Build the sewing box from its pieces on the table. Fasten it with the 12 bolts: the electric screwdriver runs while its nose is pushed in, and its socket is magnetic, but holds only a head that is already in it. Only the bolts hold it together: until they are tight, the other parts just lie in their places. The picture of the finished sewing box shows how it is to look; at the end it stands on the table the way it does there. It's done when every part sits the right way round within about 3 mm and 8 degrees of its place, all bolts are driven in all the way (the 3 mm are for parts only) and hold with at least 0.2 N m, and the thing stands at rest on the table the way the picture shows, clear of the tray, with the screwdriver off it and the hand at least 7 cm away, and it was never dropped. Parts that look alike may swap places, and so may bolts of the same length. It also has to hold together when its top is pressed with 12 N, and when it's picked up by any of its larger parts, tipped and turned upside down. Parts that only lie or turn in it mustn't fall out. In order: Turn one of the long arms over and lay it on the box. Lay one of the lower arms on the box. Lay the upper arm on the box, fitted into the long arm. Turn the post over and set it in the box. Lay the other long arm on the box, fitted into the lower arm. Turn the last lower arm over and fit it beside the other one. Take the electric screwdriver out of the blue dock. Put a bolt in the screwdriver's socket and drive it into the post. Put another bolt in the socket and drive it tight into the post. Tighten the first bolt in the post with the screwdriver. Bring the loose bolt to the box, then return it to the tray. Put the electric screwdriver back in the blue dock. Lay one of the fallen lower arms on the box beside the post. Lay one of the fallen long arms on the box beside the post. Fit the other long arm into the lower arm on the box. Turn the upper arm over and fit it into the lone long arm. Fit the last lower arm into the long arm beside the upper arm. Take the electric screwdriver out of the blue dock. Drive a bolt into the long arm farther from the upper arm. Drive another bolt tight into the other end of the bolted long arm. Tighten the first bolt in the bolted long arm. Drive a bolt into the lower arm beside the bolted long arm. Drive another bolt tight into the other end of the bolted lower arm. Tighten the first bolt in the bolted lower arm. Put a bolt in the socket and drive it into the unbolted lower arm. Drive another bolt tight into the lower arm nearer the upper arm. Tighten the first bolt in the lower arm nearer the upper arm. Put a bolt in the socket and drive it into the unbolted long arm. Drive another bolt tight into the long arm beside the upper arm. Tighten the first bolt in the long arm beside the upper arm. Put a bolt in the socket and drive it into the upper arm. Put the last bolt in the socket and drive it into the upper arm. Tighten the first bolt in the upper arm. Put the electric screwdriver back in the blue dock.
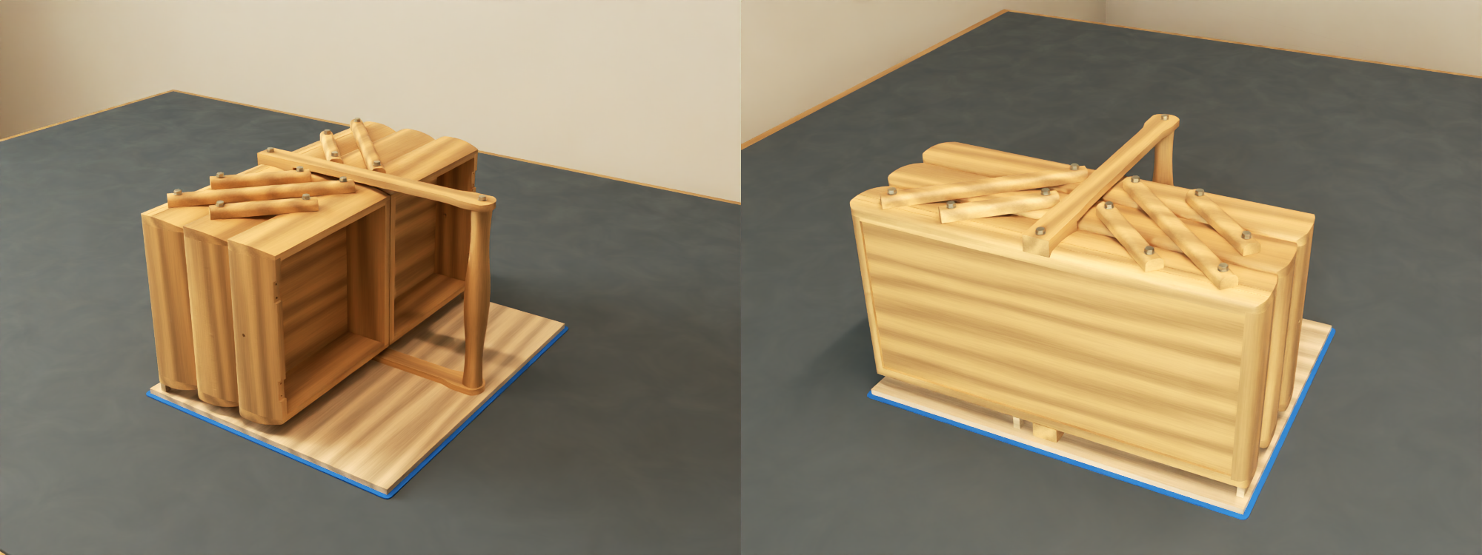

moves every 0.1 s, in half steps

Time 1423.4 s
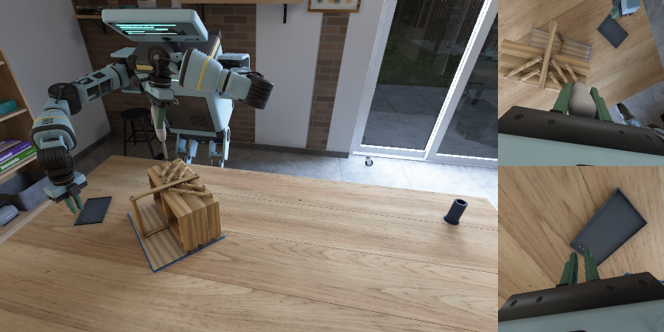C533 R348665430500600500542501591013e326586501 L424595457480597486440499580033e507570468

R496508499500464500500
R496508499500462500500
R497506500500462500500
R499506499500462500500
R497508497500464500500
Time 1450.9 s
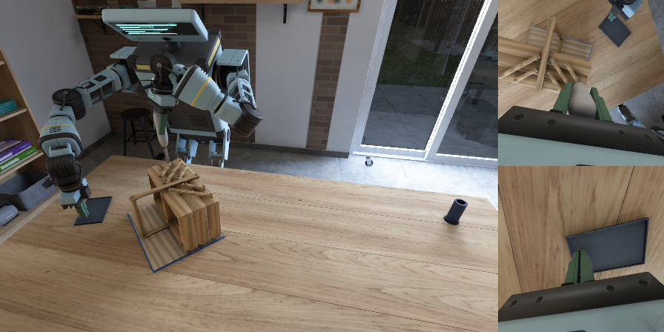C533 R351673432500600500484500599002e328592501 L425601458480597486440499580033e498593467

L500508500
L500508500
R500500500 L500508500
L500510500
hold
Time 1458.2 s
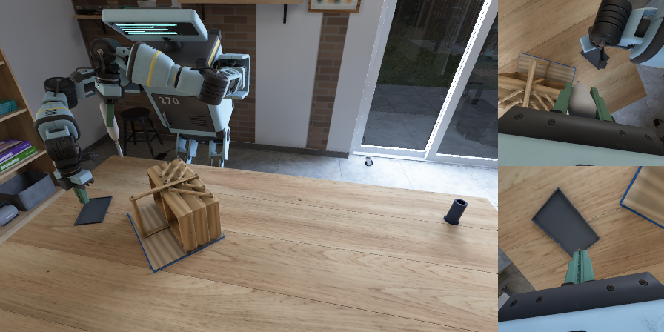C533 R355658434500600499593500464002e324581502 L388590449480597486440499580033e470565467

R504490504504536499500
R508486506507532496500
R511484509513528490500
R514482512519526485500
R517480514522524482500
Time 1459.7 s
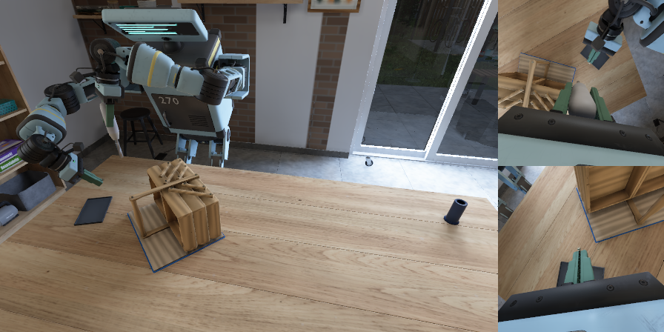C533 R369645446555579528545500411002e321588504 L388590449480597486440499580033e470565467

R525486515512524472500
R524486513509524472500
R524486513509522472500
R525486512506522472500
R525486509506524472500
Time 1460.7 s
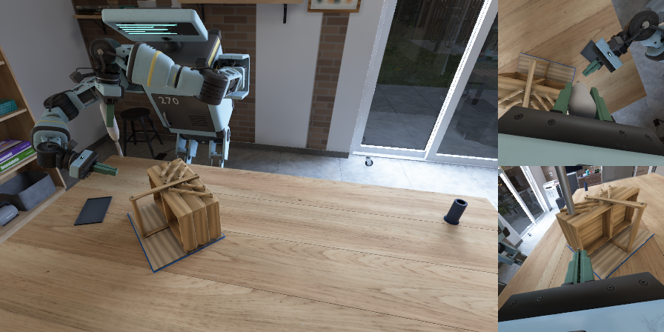C533 R383637451594534503503499400002e305603521 L388590449480597486440499580033e470565467

R525486503499524470500
R524484502496522470500
R523484500495520472500
R523486498496518476500
R523488498496516482500
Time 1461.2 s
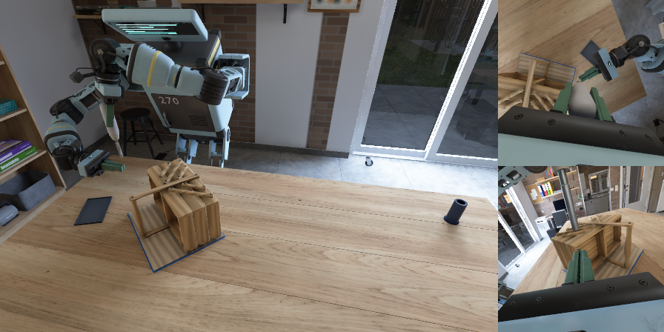C533 R390633452598509483483499401002e303612529 L388590449480597486440499580033e470565467

R520488498497510489500
R514492497500504494500
R510496499
hold
R500500500
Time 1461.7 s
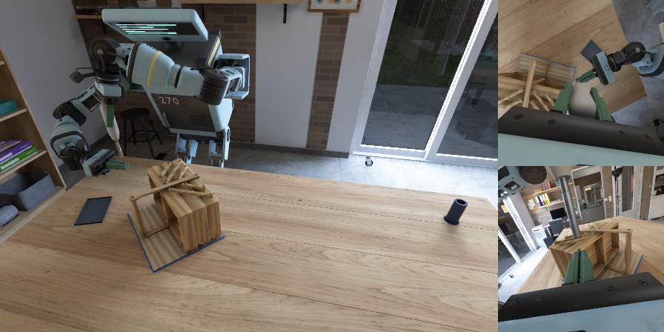C533 R393631451598503478478500402002e304615530 L388590449480597486440499580033e470565467

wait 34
L500500500
L506508500
L511516503e516504496
L510518502
L504516501
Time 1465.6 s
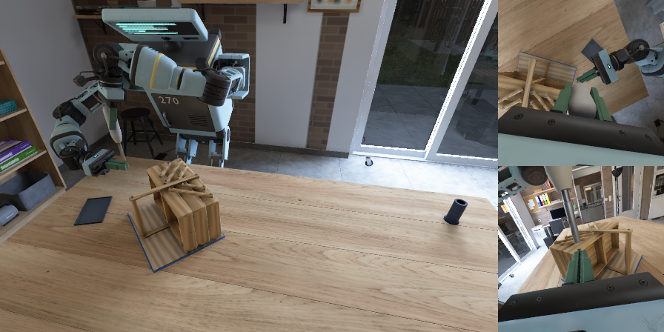C533 R393631451598503478478500402002e304615530 L390593449480597486440499580033e473566467

L500518500
L500516500
R500498500 L500514500
R500494500499502499500 L500512500
L500512500
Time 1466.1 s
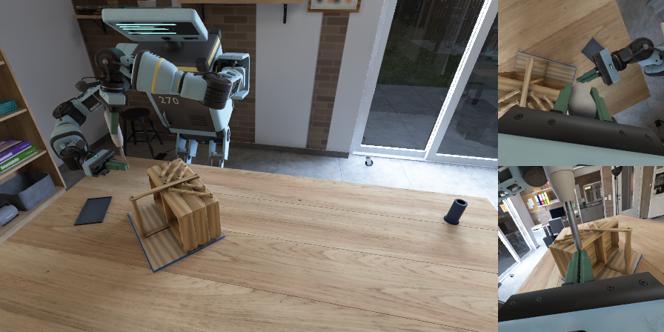C533 R393631451597504478478500402002e303615530 L390596449480597486440499580033e473569466

L500512500
L500512500
L500512500
L500512500
L500512500
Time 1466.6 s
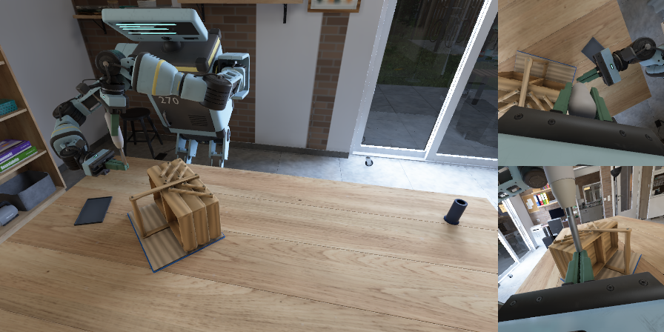C533 R393631451597504477477500403002e303615530 L390598449480597486440499580033e473569466

hold
hold
hold
hold
R501496501499498499507
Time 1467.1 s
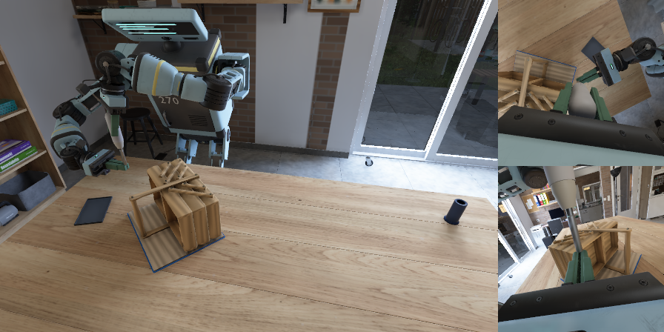C533 R393631451597504477477500403002e303615530 L390598449480597486440499580033e473570466

hold
R500494500
R500494500
hold
hold
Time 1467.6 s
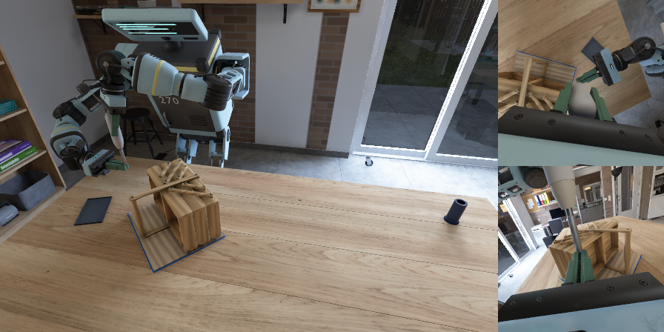C533 R393631451597504478478499402002e304615530 L390598450480597486440499580033e474570466

L501508499
hold
R501494501
hold
hold
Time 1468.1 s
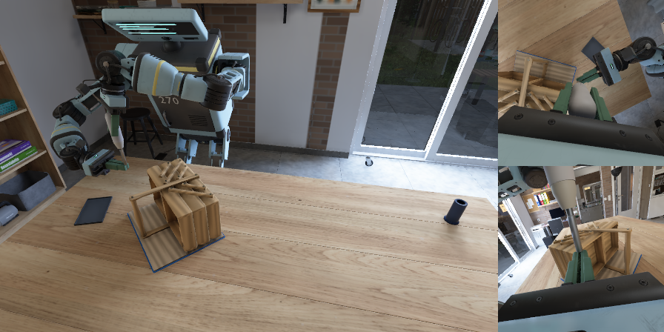C533 R393631451597504478478499402002e304615530 L390598450480597486440499580033e474570466

L501500499
L500492500
L500494500
R500500500500500497524 L500500500
hold
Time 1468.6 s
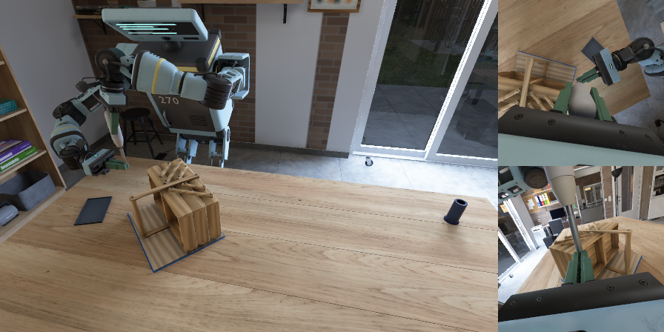C533 R393631451598503478478500402010e304615530 L390596449480597485440499580033e473569466

R500502500500500500500
R499504501
hold
hold
L500496500
R496500501 L500484500
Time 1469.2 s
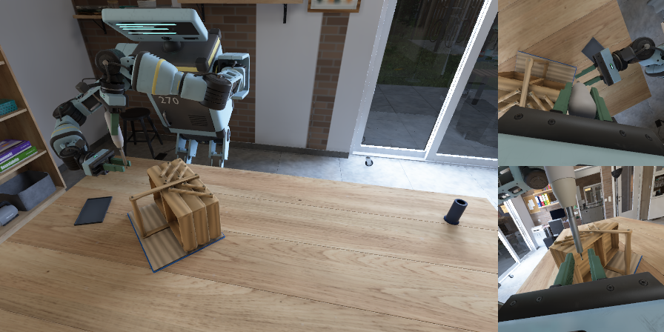C533 R393631451598503478478500402026e304615530 L390597449480597486440499580033e473569466

R491500503 L501470501
R477498508 L510466499
R460498511 L524470493
R440494516 L547484485
R422490523 L567496480
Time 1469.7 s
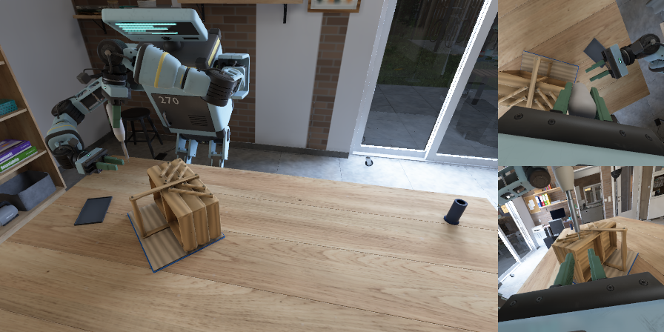C533 R384630453597503478478500402026e300613534 L395590448480597486440499580033e477566466

R410486528 L578504477e574508493
R405480531 L584504478
R400478532 L581506478
R400478532 L574508479
R399480533 L554514484
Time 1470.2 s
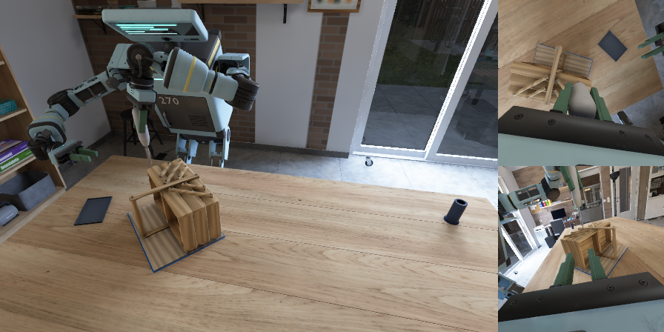C533 R357625461597503478478499403026e290607547 L417592442480597486440499580033e497570466

R400482535 L533514491
R399492533 L516512496
R402504533 L504508499
R415514529
R434522524
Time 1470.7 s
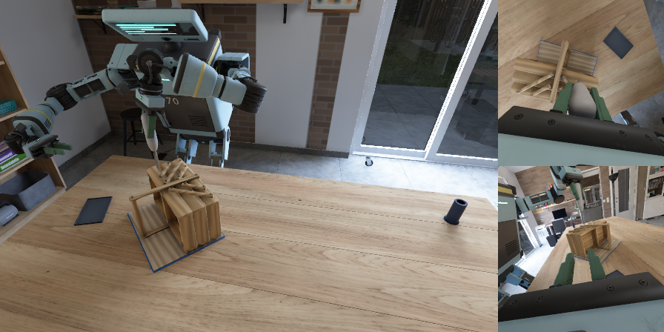C533 R331624469597503478478500403026e286603555 L422595441480597486440499580033e501572466

R459524515 L500498500
R479518507
R493510504
R499504501
hold
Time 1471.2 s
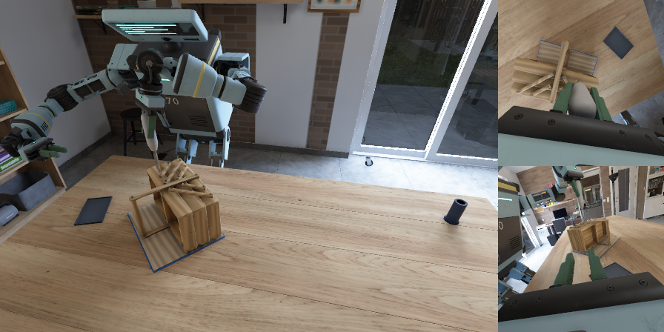C533 R324628471598503478478500402026e286604555 L422595441480597486440499580033e501572466

hold
hold
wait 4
Le489524497
Re499492499 Le479544495
Le475548497
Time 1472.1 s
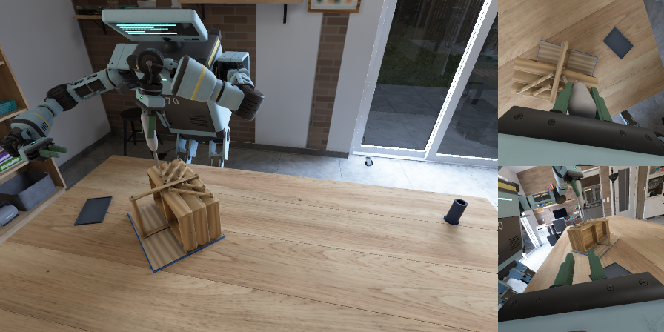C533 R325628471598503478478500402026e286603555 L422595441480597486440499580033e499577466

Le473544498
Le472544499
Le473538501
hold
hold
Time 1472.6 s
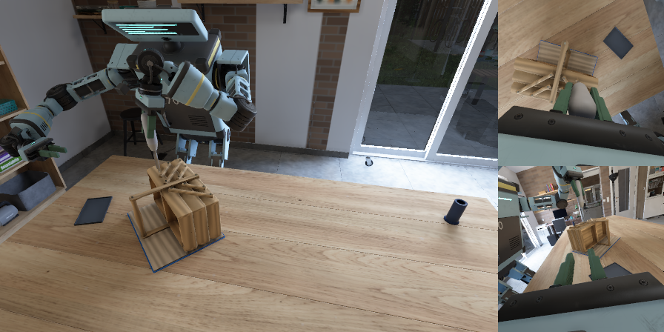C533 R325628471598503478478500402026e286603555 L422595441480597486440499580033e493587466

hold
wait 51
L504502501
L507506504
L507506504
L503504503
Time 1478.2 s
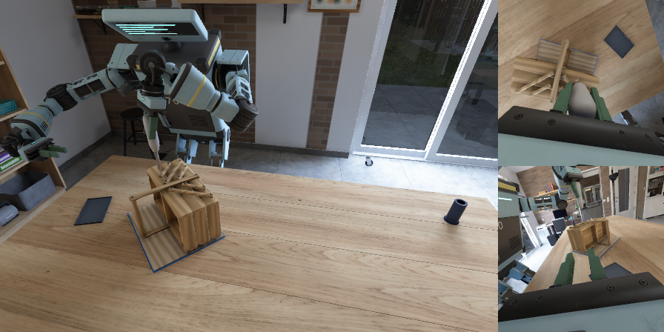C533 R325628471598503478478500402026e286603555 L423597441480597486440499580033e494588466

hold
hold
L500498500
hold
Le493508501
hold
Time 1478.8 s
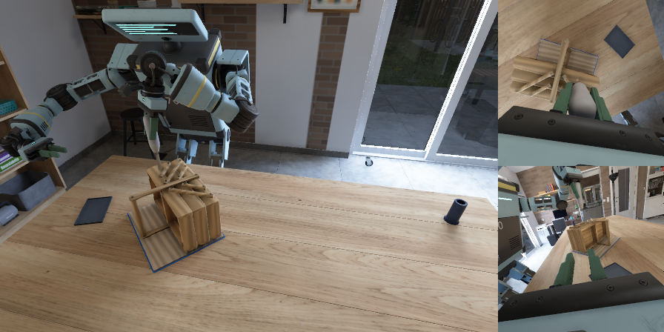C533 R325628471598503478478500402026e286603555 L423597441480597486440499580033e494589466

L500500500
hold
L500500500
L500500500
L499502499
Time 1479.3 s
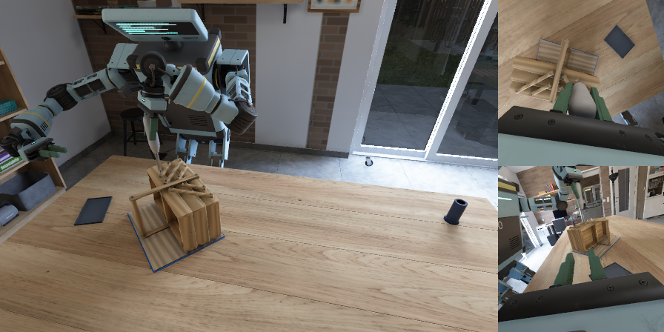C533 R325628471598503478478500402026e286603555 L423598441480597486440499580033e493590466

L499502499
L500502500
L500502500
L500502500
L500502500
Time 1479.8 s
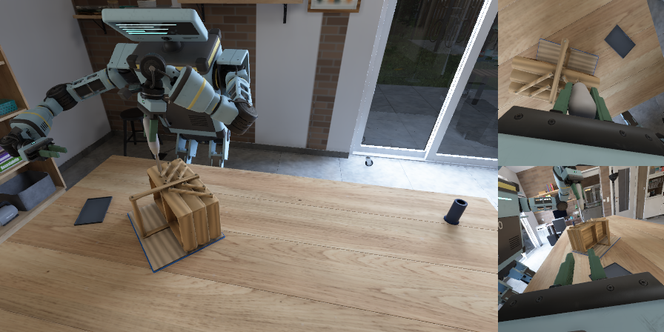C533 R325628471598503478478500402026e286603555 L422599441480597486440499580033e494590466

L500502500
hold
L500502500
hold
L501502501
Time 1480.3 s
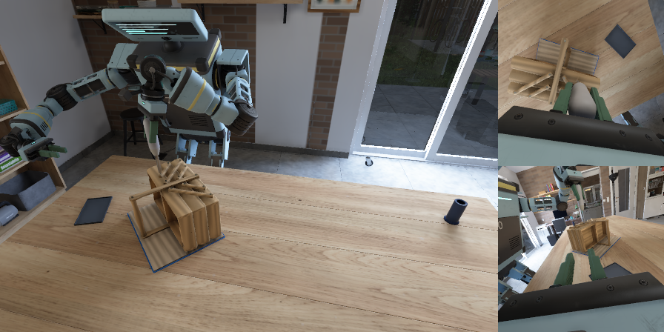C533 R325628471598503478478500402026e286603555 L422600441480597486440499580033e494591466

L501502501
L500502500
L500502500
hold
L500502500
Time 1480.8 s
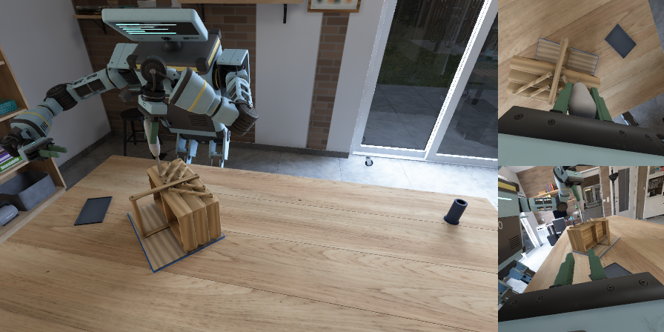C533 R325628471598503478478500402026e286603555 L423600441480597486440499580033e494592466

hold
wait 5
Le487518501
hold
R500500500
L500500500
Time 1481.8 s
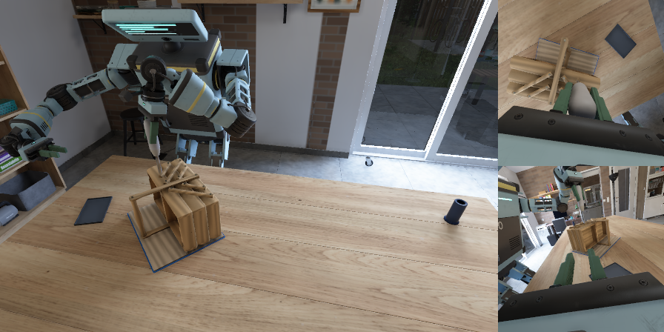C533 R325628471598503478478500402026e286603555 L423600441480597486440499580033e492594466

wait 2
L499500499
hold
L501498499
hold
L503500500
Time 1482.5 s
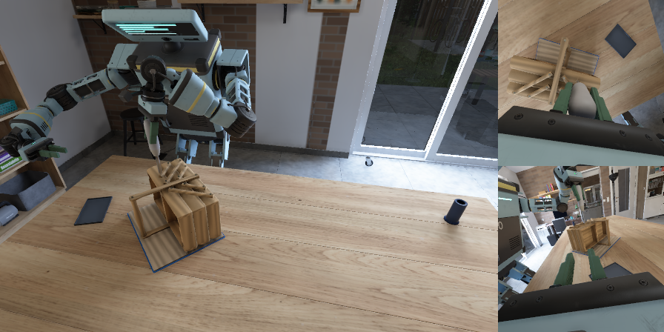C533 R325628471598503478478500402026e286603555 L423600441480597486440499580033e492594466

L501500501
L500500503
L499500504
L497500503
L497500500
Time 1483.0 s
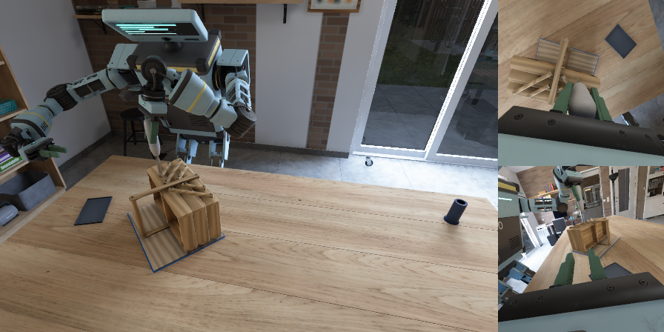C533 R325628471598503478478500402026e286603555 L422600442480597485440500580033e492594466

hold
L497500497
hold
L500500497
L503500497
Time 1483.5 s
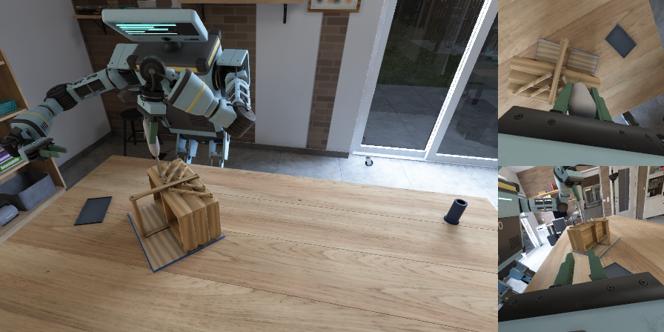C533 R325628471598503478478500402026e286603555 L422600441480597486440499580033e492593466

L504500499
L501500501
L500500503
hold
hold
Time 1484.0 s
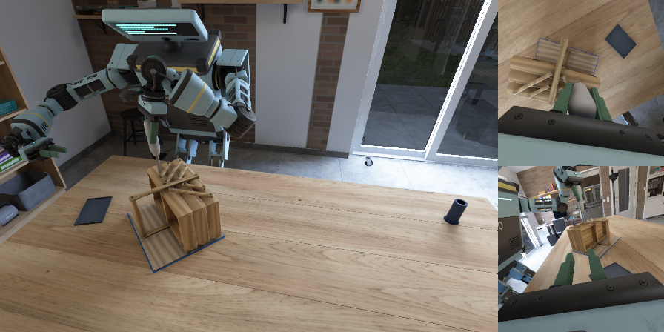C533 R325628471598503478478500402026e286603555 L423600441480597486440499580033e492594466

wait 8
L500504500
L500508500
hold
L500508500
L499510499
hold
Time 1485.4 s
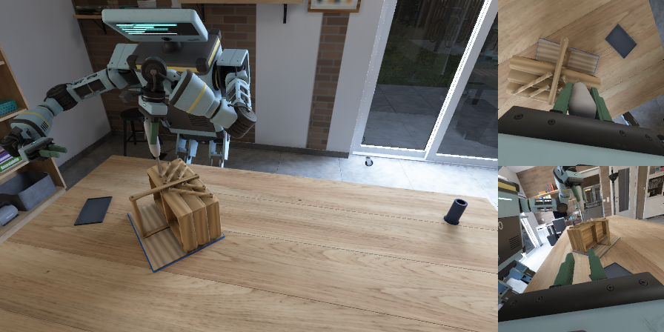C533 R325628472598503478478500402026e286603555 L423601441480597486440499580033e493594467

L500508500
L500510500
hold
hold
L499510499
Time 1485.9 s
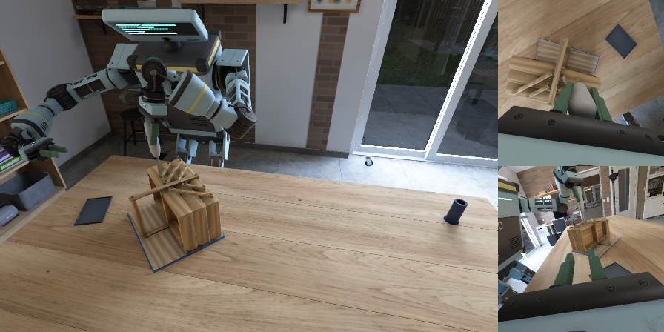C533 R325628472598503478478500402026e286603555 L423601441480597485440500580033e493595467

hold
L500510500
L500510500
hold
L499510499
